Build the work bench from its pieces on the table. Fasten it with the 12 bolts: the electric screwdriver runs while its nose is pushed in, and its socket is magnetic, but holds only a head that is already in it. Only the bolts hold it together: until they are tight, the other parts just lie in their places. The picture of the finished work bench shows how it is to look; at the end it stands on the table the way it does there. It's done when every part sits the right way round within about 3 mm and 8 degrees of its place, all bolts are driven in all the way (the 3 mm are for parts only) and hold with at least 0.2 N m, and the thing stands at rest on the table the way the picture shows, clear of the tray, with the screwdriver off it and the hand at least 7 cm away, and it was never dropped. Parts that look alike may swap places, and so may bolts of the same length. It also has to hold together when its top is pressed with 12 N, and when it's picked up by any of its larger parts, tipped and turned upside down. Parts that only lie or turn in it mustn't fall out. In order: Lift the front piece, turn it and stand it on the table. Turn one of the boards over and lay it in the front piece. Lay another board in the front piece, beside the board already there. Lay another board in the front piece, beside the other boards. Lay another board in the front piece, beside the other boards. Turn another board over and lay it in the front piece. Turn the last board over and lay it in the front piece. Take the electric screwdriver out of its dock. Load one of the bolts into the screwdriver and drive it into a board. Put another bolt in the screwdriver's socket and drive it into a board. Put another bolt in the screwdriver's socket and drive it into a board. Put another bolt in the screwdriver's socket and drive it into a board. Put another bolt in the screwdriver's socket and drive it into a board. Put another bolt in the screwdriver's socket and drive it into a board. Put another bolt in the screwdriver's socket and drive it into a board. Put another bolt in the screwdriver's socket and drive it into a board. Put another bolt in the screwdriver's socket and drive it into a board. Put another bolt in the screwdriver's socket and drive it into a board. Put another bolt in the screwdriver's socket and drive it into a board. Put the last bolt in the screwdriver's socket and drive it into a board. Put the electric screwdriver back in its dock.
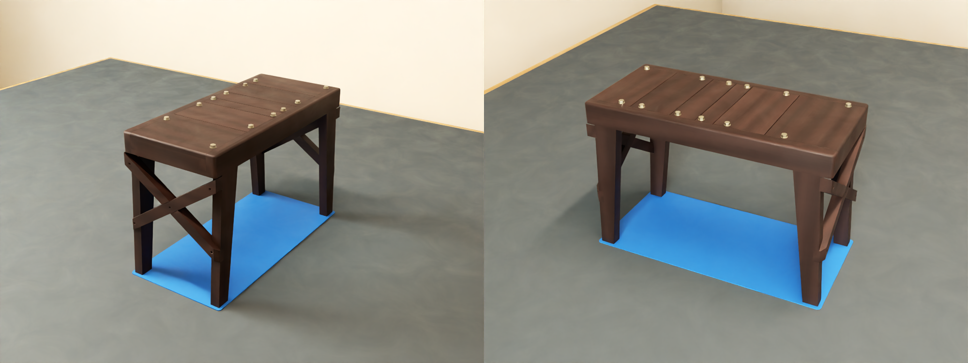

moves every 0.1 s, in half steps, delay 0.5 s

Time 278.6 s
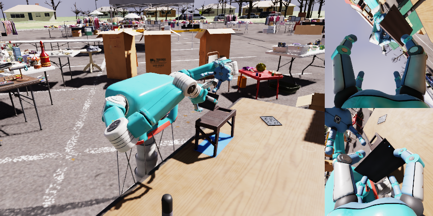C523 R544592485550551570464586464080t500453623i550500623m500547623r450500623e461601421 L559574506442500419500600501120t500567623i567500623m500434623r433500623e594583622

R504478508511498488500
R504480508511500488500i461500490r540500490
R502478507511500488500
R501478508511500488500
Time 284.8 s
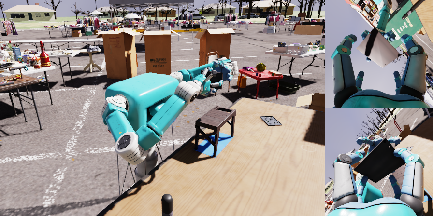C523 R551574495558501581499600500080t500453623i550500623m500547623r450500623e468616424 L559574506441500419500600500120t500567623i567500623m500434623r433500623e594584621

L488496489
L492496494
L495498496
hold
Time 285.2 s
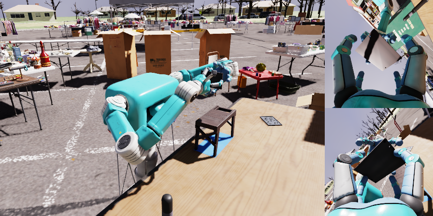C523 R551574495558501581499600500080t500453623i550500623m500547623r450500623e468616424 L557574503438500421500600501120t500567623i567500623m500434623r433500623e594584617

hold
hold
hold
Lt500496500i496500500m500504500r505500500
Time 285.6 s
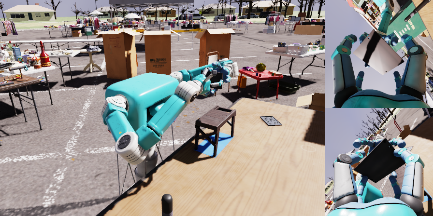C523 R551574495558501581499600500080t500453623i550500623m500547623r450500623e468616424 L555574501438500422500600501120t500567623i567500623m500434623r433500623e595584615

Lt500488500i489500500m500512500r512500500
Li489500500m500512500r512500500
Lt500491500i489500500m500512500r512500500
Lt500495500i489500500m500511500r511500500
Lt500496500i496500500m500505500r500500501
Lt500495500i496500500m500505500r498500500
Lt500498500i499500500m500501500r502500500
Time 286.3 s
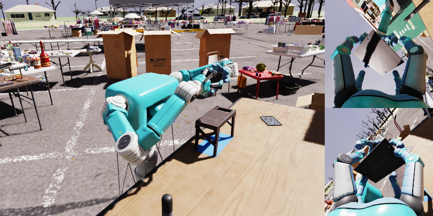C523 R551574495558501581499600500080t500453623i550500623m500547623r450500623e468616424 L555575501438500422500600501101t500557623i558500623m500443623r443500623e595584614

Lt500501501i492500500m500508500r510500500
Lt500496500i486500499m500514499r518500499
Lt500491500i481500498m500518498r522500498
Lt500490499i484500497m500516497r520500497
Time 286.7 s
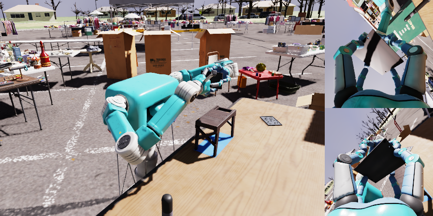C523 R551574495558501581499600500080t500453623i550500623m500547623r450500623e468616424 L555574501438500422500600501087t500551623i550500623m500451623r447500623e595584615

Lt500499500i509500501m500490501r499500500
Lt500503500i514500501
Lr496500500
Lm500493500r498500500
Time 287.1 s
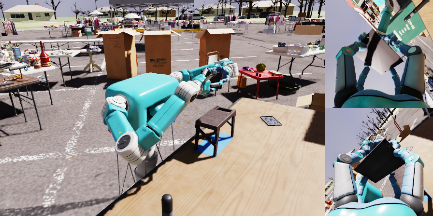C523 R551574496558501581499600500080t500453623i549500623m500547623r449500624e468615424 L556574501438500421500600501071t500547623i538500623m500463623r454500623e595584615

hold
hold
Lr501500501
hold
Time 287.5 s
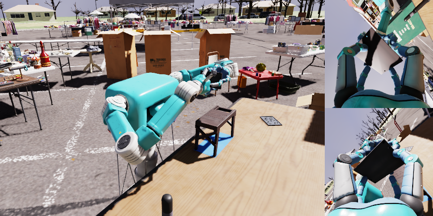C523 R551574495558501581499600500080t500453623i548500624m500547623r448500624e468616424 L555575501438500421500600501076t500546623i544500623m500456624r452500623e595584615

Ri462500489
Lr502500500
hold
Lr502500500
Lr503500500
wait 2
Lt500501500i501500500m500499500r502500500
Lt500510500i510500500m500491500r493500500
Lt500515500i518500500m500482500r482500500
Lt500516500i518500500m500482500r476500499
Lt500512500r476500498
Lt500508500r492500499
Lr502500500
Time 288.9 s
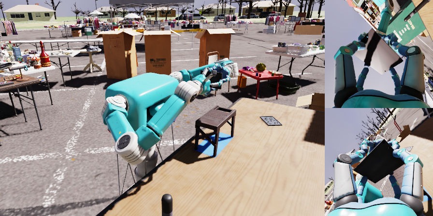C523 R551574495558501581499600500080t500453623i548500624m500547623r448500624e468615424 L555574501438500421500600501080t500547623i547500623m500453623r452500623e595584615

Li501500500
Lt500499500
hold
hold
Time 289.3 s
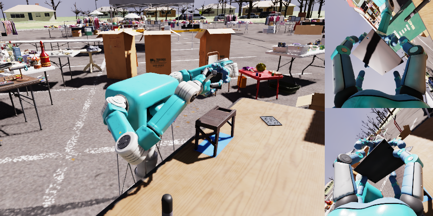C523 R551574495558501581499600500080t500453623i548500624m500547623r448500624e468616424 L555575501438500422500600501117t500565624i565500623m500435624r429500622e595584614

hold
hold
hold
hold
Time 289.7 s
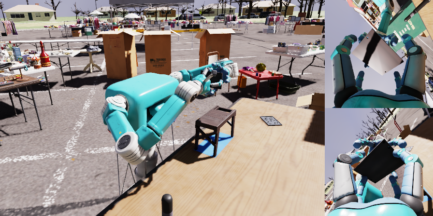C523 R551574495558501581499600500080t500453623i548500624m500547623r448500624e468616424 L555575501438500422500600501119t500566624i567500623m500434624r433500623e595584614

L501496506
L504496508
L503496510
hold
L494496498
L492496494
L493496493
L494496495
hold
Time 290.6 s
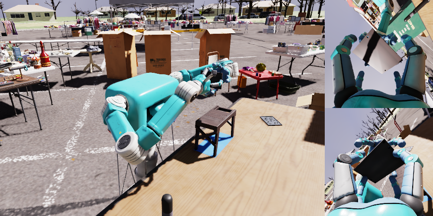C523 R551574495558501581499600500080t500453623i548500624m500547623r448500624e468616424 L556574502438500422500600501119t500566624i567500623m500434624r433500623e595584616

hold
hold
hold
Li498500500m500501499r502500500
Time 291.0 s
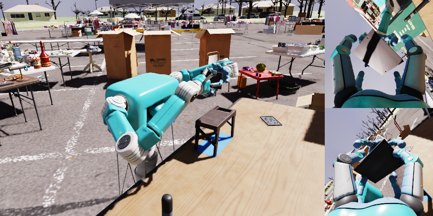C523 R551574495558501581499600500080t500453623i548500624m500547623r448500624e468616424 L555574501438500422500600501119t500566624i567500623m500434624r433500623e595584614

Lt500491499i490500500m500509499r510500500
Lt500489500i488500500m500511500r512500500
Lt500490500i488500500m500512500r512500500
Lt500493500i488500500m500512500r512500500
Lt500495500i495500500m500505500r505500500
Lt500495500i495500500m500505500r499500500
Lt500494500i496500500m500503500
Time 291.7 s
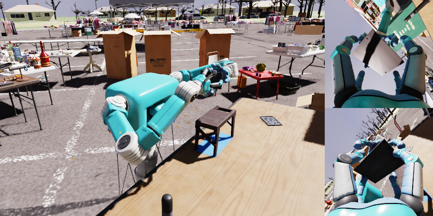C523 R551574495558501581499600500080t500453623i548500624m500547623r448500624e468616424 L555574501438500422500600501105t500559623i559500623m500441623r441500623e595584614

Lt500503500i495500500m500505500r506500500
Lt500501500i491500500m500509500r513500500
hold
Lt500495500i490500499m500510499r515500500
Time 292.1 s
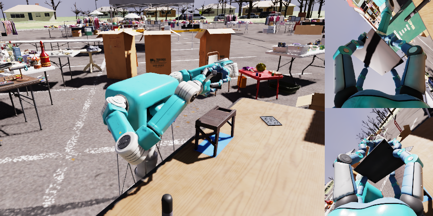C523 R551574495558501581499600500080t500453623i548500624m500547623r448500624e468616424 L555574501438500422500600501088t500552623i550500623m500450623r446500623e595584614

L494496501501502498500t500493499m500506499r514500499
Lt500497499i506500500m500494500r501500500
Lt500499500
hold
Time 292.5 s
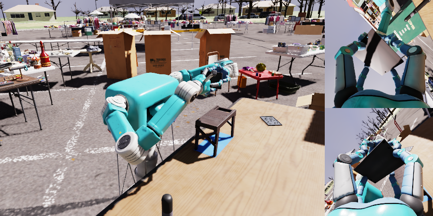C523 R551574495558501581499600500080t500453623i548500624m500547623r448500624e468616424 L555574501438500421500600501081t500552624i543500623m500457623r450500623e595584614

hold
Lm500498500r501500501
Lr502500501
hold
